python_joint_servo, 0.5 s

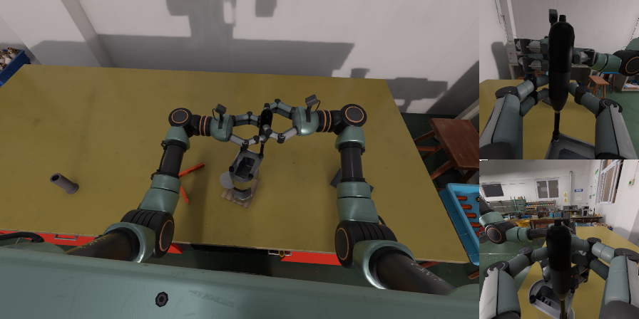R joints 25 1 78 93 -96 13, 525 -15 367, -10 99 0, 99 10 1, 26, tips 0 -21 128, 12 22 130, -12 22 130. L joints 22 -3 75 87 -91 6, 527 -18 322, -4 -100 0, -100 4 -1, 26, tips 0 22 145, 12 -22 146, -12 -22 145. Torso joints 811. Base. Camera 122 7 799, 54 5 -84, 10 -100 0
right.servo_j([0.440, 0.025, 1.368, 1.616, -1.678, 0.232])
right.gripper.move(0.026)
right.move_thumb(0.000, -0.021, 0.128)
right.move_index(0.012, 0.022, 0.130)
right.move_middle(-0.012, 0.022, 0.130)
left.servo_j([0.384, -0.051, 1.309, 1.523, -1.596, 0.109])
left.gripper.move(0.026)
left.move_thumb(0.000, 0.022, 0.145)
left.move_index(0.012, -0.022, 0.146)
left.move_middle(-0.012, -0.022, 0.145)
torso.move(0.811)
base.move(0.000, 0.000, 0.000)

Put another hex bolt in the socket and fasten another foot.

right.servo_j([0.437, 0.025, 1.363, 1.616, -1.678, 0.227])
right.gripper.move(0.030)
right.move_thumb(0.000, -0.024, 0.129)
right.move_index(0.012, 0.024, 0.130)
right.move_middle(-0.012, 0.024, 0.130)
left.servo_j([0.384, -0.051, 1.310, 1.522, -1.595, 0.110])
left.gripper.move(0.011)
left.move_thumb(0.000, -0.001, 0.135)
left.move_index(0.012, -0.004, 0.140)
left.move_middle(-0.012, -0.006, 0.140)
